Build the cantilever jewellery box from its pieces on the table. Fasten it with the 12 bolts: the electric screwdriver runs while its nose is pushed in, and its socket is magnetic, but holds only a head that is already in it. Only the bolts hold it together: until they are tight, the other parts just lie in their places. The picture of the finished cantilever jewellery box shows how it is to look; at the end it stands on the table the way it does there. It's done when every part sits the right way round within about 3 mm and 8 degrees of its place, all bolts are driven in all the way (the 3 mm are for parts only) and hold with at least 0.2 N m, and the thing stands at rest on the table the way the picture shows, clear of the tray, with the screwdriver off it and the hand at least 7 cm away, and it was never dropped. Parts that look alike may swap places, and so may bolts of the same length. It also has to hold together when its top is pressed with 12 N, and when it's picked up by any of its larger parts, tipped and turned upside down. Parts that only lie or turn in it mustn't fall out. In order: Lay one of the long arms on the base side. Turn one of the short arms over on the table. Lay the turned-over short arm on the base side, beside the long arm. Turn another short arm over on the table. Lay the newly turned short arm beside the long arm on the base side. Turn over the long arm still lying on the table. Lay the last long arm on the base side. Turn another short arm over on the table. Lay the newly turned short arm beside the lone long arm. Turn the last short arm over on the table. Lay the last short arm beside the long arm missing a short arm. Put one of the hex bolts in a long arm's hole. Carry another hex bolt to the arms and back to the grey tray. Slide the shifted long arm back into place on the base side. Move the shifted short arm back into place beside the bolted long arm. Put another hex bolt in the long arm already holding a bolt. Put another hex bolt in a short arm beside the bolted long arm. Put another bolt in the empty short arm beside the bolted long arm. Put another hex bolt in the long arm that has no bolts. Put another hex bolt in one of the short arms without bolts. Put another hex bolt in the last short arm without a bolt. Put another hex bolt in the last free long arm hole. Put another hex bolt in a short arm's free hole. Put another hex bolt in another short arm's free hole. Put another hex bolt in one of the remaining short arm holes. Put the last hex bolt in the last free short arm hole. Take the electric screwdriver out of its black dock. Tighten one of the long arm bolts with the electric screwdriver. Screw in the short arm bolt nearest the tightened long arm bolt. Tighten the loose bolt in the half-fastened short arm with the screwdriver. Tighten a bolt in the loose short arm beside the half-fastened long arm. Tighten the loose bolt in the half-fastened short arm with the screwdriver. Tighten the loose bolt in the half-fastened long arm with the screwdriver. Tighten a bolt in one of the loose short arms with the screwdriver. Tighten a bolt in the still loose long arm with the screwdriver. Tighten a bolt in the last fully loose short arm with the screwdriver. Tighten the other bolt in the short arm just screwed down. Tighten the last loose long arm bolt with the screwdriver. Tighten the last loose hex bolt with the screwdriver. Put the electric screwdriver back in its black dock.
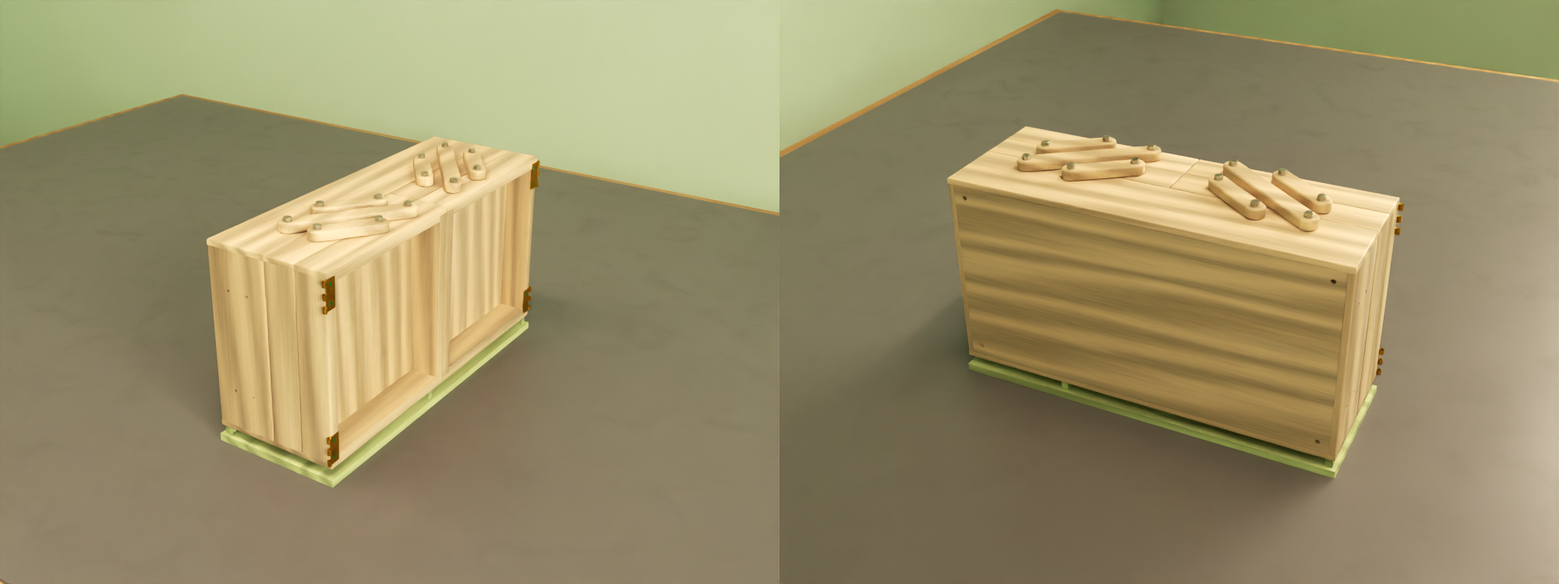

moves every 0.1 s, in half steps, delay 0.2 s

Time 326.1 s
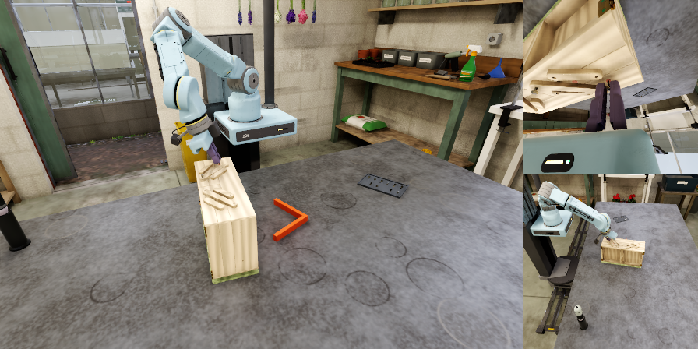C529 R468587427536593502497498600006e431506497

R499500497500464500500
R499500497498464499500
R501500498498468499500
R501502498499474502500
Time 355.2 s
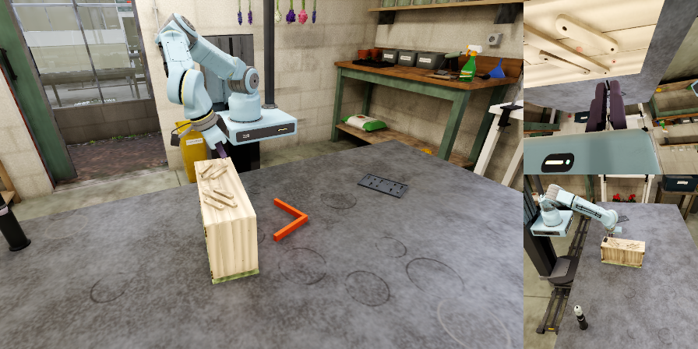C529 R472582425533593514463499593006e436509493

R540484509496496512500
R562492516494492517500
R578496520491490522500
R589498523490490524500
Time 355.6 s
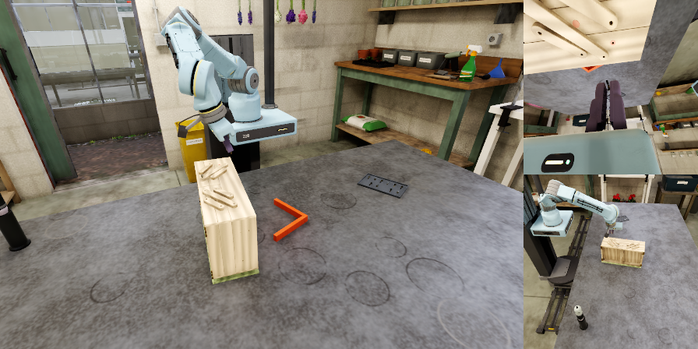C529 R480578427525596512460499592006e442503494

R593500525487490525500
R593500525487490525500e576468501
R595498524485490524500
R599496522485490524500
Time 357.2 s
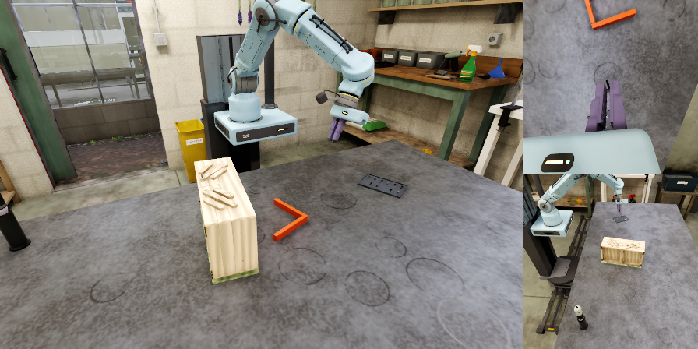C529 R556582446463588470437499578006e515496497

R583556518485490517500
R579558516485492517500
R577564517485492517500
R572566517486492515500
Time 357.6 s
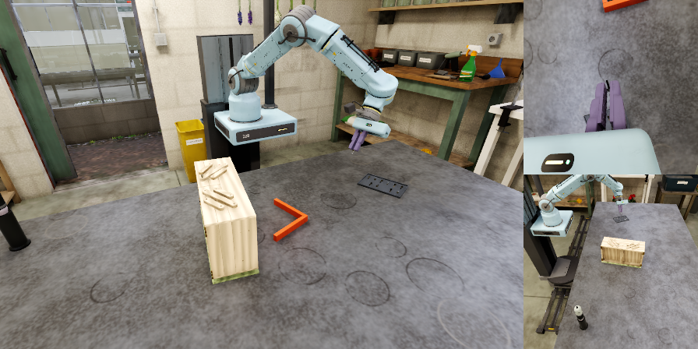C529 R574594450454578458432499573006e536509500

R570568516484492514500
R571570514484492514500
R570572516485492512500
R567570514487492511500e560610537
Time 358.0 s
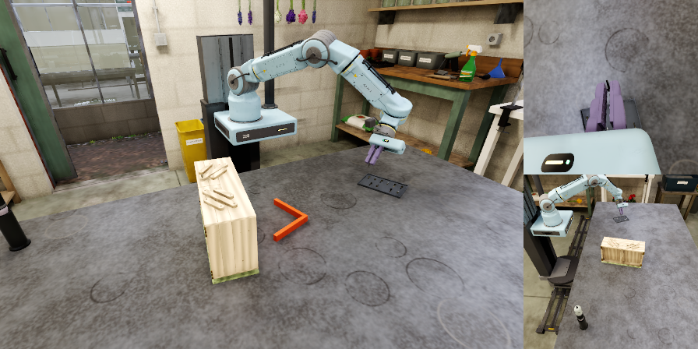C529 R590609453448567447428500570006e555528508

R563568512486492513500
R549562509488494510500
R529550508493496505500
R513536502
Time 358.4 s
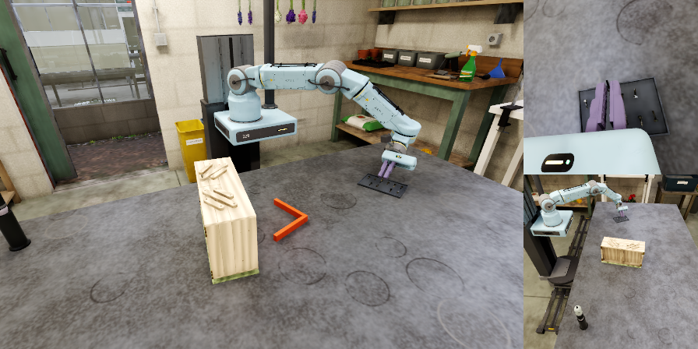C529 R603623456446557438425500566006e566553517

R503524499
R500514500
R500508500
hold
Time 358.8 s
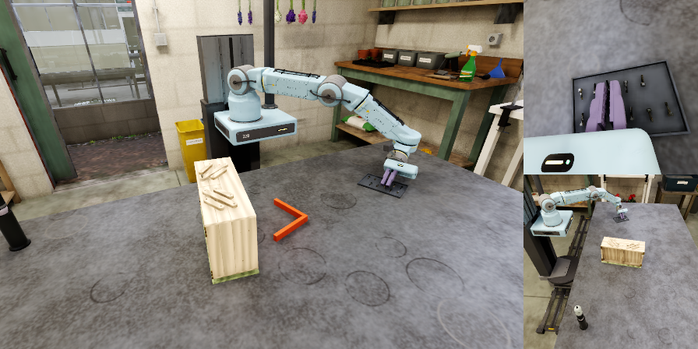C529 R604629457446556437424500565006e568560518

R500502500
R500502500500500500506
hold
hold
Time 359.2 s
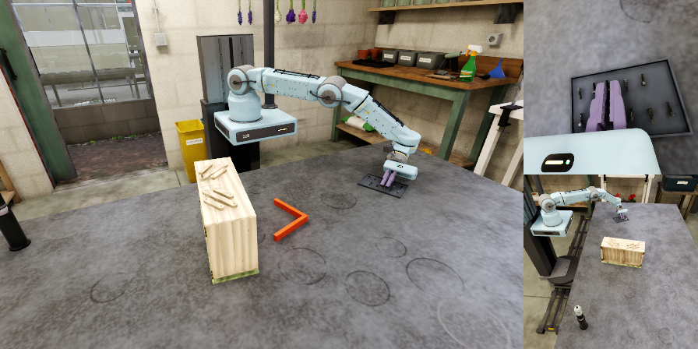C529 R604629457446556437424500565010e568561519

hold
hold
hold
hold
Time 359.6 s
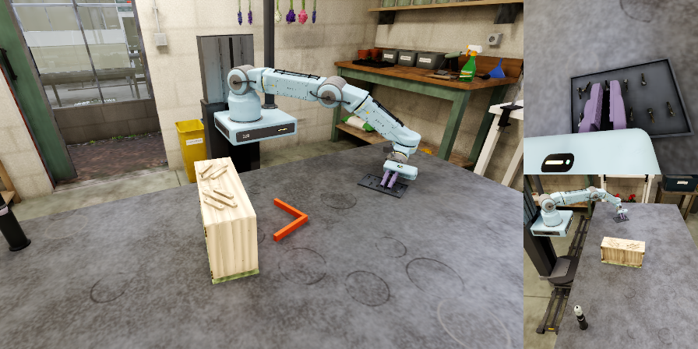C529 R604630457446556437424500565012e568561519

hold
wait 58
R503494504
R507484513
R505472516500502500510
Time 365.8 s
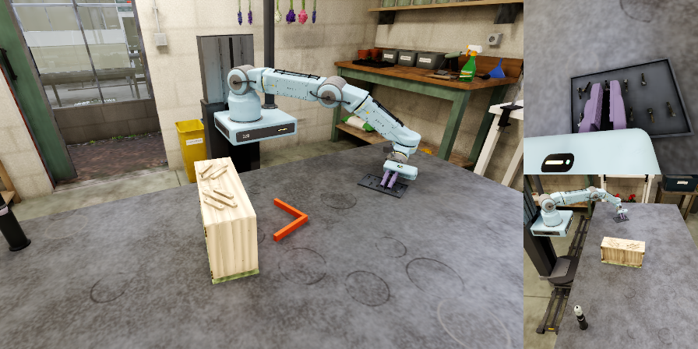C529 R604629457446556437424500565012e568561519

R490456506502510496500
R469444495505522494500
R446434486508534493500
R434428484509540491500e460428455
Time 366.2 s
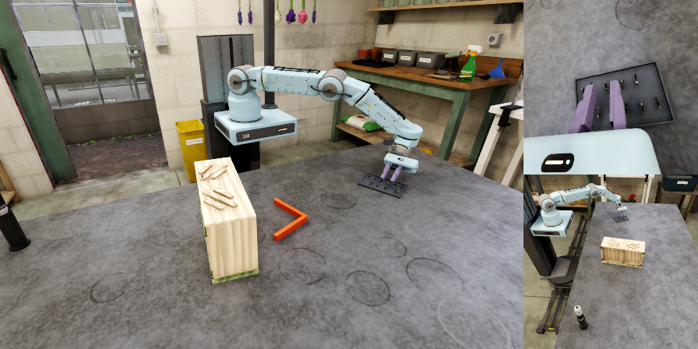C529 R601619458441559445432500573022e567551517

R427424485508544488500
R426426487507546486500
R429428486506546488500
R428430483506548488500
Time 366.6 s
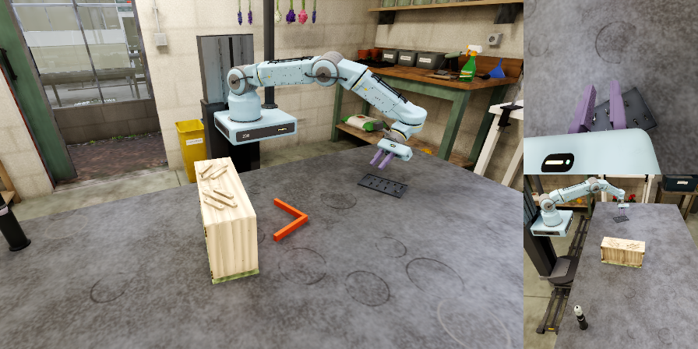C529 R587605455433566466455501589022e557535508

R427434480506550485500
R425436480504550484500
R420438481502552483500
R415442481500554482500e415444461
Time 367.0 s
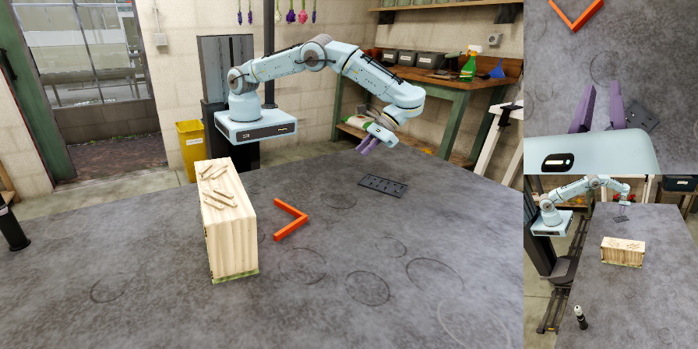C529 R571590451433574493490500600022e545522500

R412448479498556481500
R412458479496558482500
R412466479494558481500
R420480481493556483500
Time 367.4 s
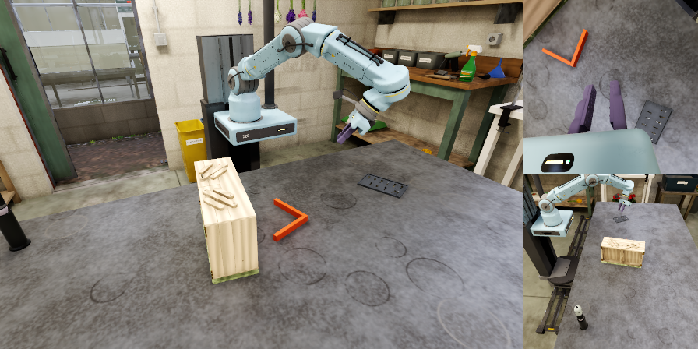C529 R550578447449584519536500593022e526510493

R430492482493548487500
R437500483492544489500
R431502481490548488500e420480486
R421504475489554487500
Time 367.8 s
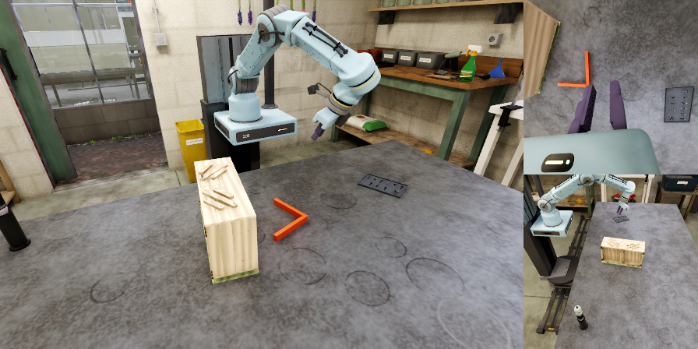C529 R535576443467590530568500574022e508503489

R412506470484560487500
R409506471481562488500
R405504471480564492500
R402504468480564494500
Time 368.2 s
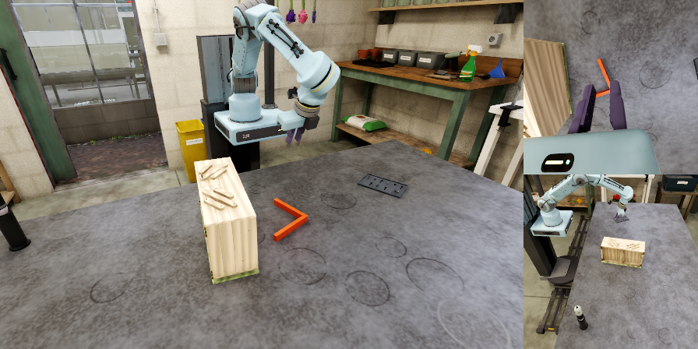C529 R519578437487595529591500542022e490498488

R403504466479564496500
R403506466479564498500
R405504467479562502500
R405502467479562505500e455488513
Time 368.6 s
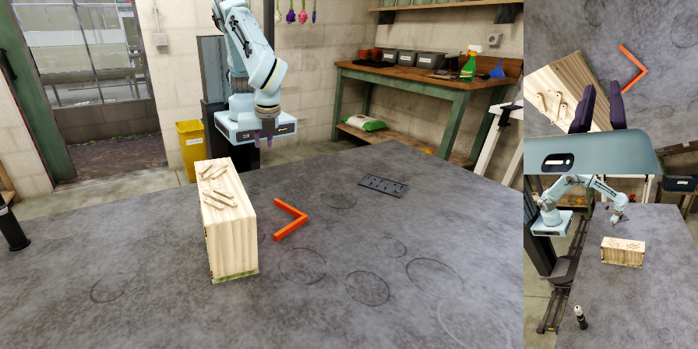C529 R498579430501599517600500495022e475493492

R408504469481558506500
R419506474484550505500
R448506482491534504500
R470508489494520504500
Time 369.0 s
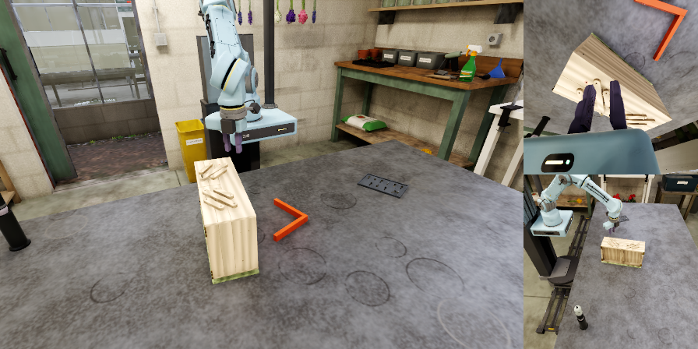C529 R478580423502600502589499454022e468491494

R487510495496508503500
R496510500
hold
hold
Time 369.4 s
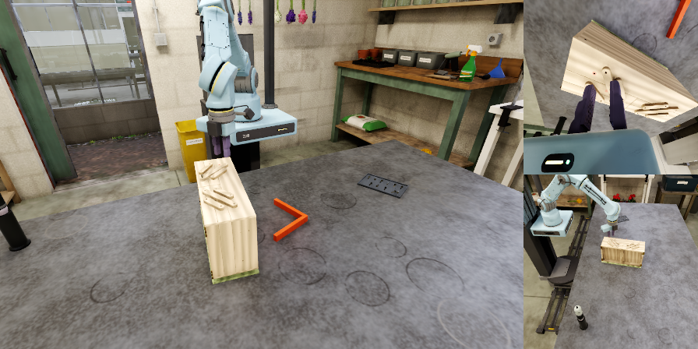C529 R474582422500600499584499446022e467492494

hold
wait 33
R502506501500502500500
R504518505
R506526505
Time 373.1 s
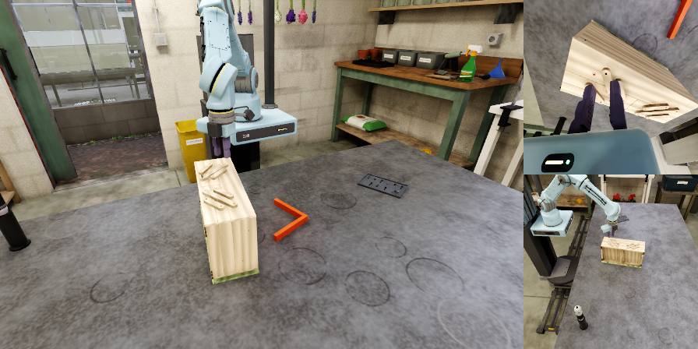C529 R474583422500600499584500445022e467492494

R504528505
R503526504
R501520503
R500510500
